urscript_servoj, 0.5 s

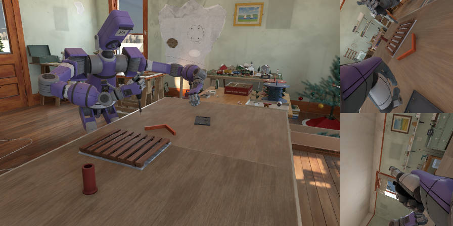R joints 108 44 -92 98 56 35 126, 544 22 1056, -30 85 42, 95 31 6, 0, tips 67 95 79, 21 34 77, 5 30 66, -11 30 64. L joints 93 70 -58 83 112 -58 -76, 582 355 862, 35 2 -94, -32 94 -10, 0, tips 18 -36 107, 18 -58 108, 6 -44 74, -10 -41 66. Torso joints 319. Base. Camera 1609 -568 1237, -78 56 -29, 58 82 2
servoj([1.8858, 0.7613, -1.6122, 1.7104, 0.9716, 0.6188, 2.1914]) # right
rq_move(255) # right
set_thumb([0.067, 0.095, 0.079]) # right
set_index([0.021, 0.034, 0.077]) # right
set_middle([0.005, 0.030, 0.066]) # right
set_ring([-0.011, 0.030, 0.064]) # right
servoj([1.6317, 1.2206, -1.0093, 1.4532, 1.9627, -1.0077, -1.3252]) # left
rq_move(255) # left
set_thumb([0.018, -0.036, 0.107]) # left
set_index([0.018, -0.058, 0.108]) # left
set_middle([0.006, -0.044, 0.074]) # left
set_ring([-0.010, -0.041, 0.066]) # left
set_torso([0.319])
set_base([0.000, 0.000, 0.0000])

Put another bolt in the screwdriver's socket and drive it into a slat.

servoj([1.9337, 0.9706, -1.7340, 1.8317, 0.8626, 0.6892, 2.2109]) # right
set_thumb([0.064, 0.096, 0.079]) # right
set_index([0.021, 0.034, 0.073]) # right
set_middle([0.005, 0.032, 0.062]) # right
set_ring([-0.011, 0.031, 0.063]) # right
servoj([1.7063, 1.1889, -1.0944, 1.2455, 2.0053, -1.1135, -1.1326]) # left
set_middle([0.006, -0.043, 0.074]) # left
set_torso([0.317])
